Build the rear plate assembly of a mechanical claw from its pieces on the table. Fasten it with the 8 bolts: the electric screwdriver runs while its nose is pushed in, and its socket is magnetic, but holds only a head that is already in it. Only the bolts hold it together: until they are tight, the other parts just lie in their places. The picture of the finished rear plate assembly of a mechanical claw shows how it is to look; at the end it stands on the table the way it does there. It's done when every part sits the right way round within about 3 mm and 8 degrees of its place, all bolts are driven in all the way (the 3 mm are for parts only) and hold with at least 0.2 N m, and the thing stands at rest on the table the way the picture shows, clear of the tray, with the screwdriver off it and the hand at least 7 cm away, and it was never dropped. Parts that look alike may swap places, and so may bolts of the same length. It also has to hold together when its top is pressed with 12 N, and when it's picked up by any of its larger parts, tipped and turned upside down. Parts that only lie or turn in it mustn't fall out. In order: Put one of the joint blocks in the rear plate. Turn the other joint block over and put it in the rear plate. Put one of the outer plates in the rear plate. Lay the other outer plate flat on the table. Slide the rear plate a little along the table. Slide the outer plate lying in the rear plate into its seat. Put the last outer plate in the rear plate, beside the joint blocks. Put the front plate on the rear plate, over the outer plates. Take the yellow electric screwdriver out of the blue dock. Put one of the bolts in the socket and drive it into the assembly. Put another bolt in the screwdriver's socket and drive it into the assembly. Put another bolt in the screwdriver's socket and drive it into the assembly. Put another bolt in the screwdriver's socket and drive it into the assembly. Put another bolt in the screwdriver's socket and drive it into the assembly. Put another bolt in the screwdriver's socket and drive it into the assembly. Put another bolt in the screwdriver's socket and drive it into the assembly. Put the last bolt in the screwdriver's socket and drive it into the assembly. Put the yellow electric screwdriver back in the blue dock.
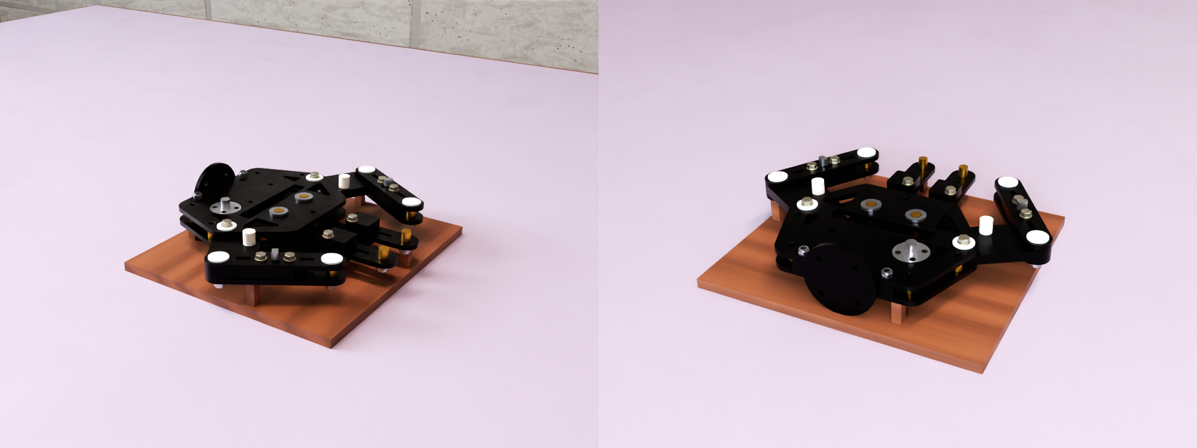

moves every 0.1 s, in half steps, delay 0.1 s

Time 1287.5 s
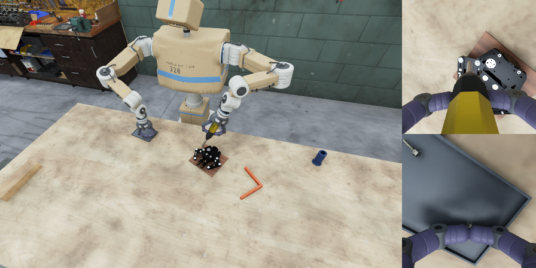C547 R406727459500600501600500504000t500493629i500506629e367634487 L500684424458591501591542497028t500523630i500479630e580614441

R496482505500514500500t500503498e499484496 L438490544501500522500
R493482508500530500500e496478498 L434508549500502527500
R490486513500556500500 L437518552501500532500
R485490516500578500500e486490508 L434520552502500533500
R482494519500588500500 L434524552501500532500e496554501
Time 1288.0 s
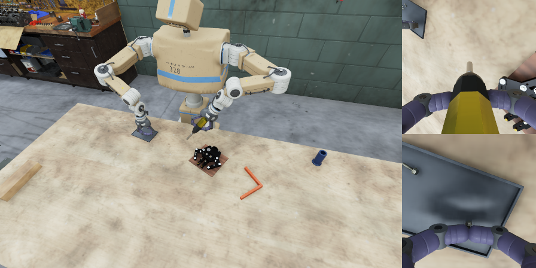C547 R404724460500600501597500474000t500493629i500506629e366631487 L485686435440580502580560498028t500523630i500479630e580620441

R480492517500592500500 L431526554501500532500
R482494519500592500500e485496514 L431526554500500533500
R483496520502590499500e486490511 L434528555501500532500
R483494518502592496500 L432530553501500532500
R482496519502590493500 L430534550501500532500
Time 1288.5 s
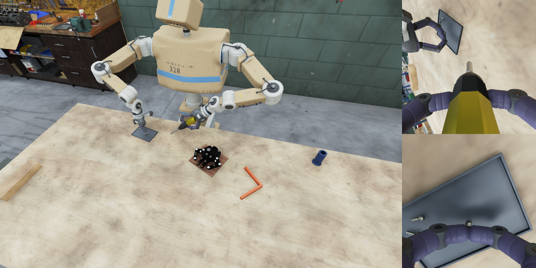C547 R399723464502600501538500408000t500493629i500506629e359630492 L464694450419558503558581498028t500523630i500479630e575642442

R484494515502574489500 L428534551498500531500
R487496512502554483500 L428534554500498530500
R492496509503530480500 L429532546499498526500e449580528
R495496504501512482500 L432530533500500520500
R497498500500502480500 L437526522500500513500
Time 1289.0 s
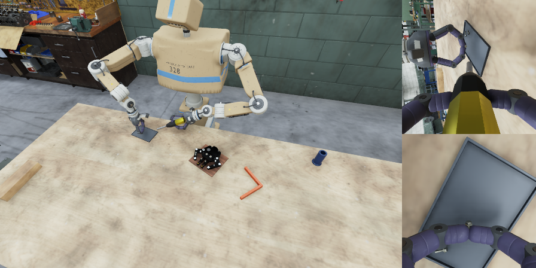C547 R396722466516599500497501400000t500493629i500506629e351632502 L444703461407537503537593499028t500524630i500479630e563664449

R498498501500500480500 L442522513500500507500
R500498503500500480500e484500525 L446520508
R501498502498500481500 L449516506498500501500
R500498500498500484500 L455512504
R500498500499500488500 L462510503
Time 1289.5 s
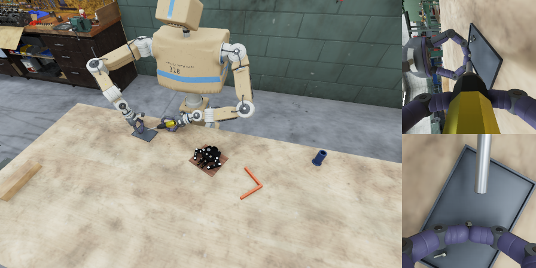C547 R396722466533595500496501400000t500493629i500506629e347633508 L430708462406534503534594499028t500524630i500479630e550671451

R501498502500500493500 L480506503
L494500502
hold
hold
hold
hold
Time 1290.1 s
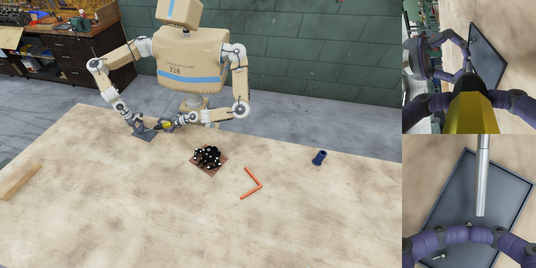C547 R396722466536593499497501400000t500493629i500506629e347633509 L427710462406534503534594499028t500524630i500479630e547672452

hold
hold
hold
hold
hold
hold
hold
hold
hold
hold
hold
hold
Li500523486
hold
hold
hold
hold
hold
hold
hold
hold
hold
hold
hold
Lt500484491
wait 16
Ri500494496
hold
hold
hold
hold
hold
hold
hold
hold
hold
hold
hold
L502496506
L501498512
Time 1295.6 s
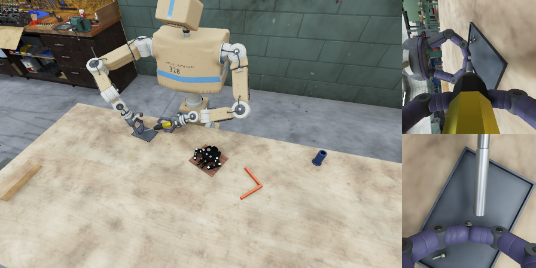C547 R396722466536593499497501400000t500493629i500506629e347633509 L427710462406534503534594499028t500524630i500479630e547672452

L498498514e491500502
L497498512
R503494500 L496498508
L496498505
L496498501
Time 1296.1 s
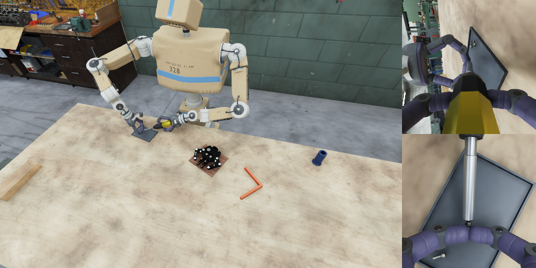C547 R396722466536593499496501400000t500493629i500506629e347633509 L425710465406534503534594499028t500524630i500479630e545672453

L496498501
L497498502
L495498504
L494498502
R504496502t500504498 L496498501i500523487
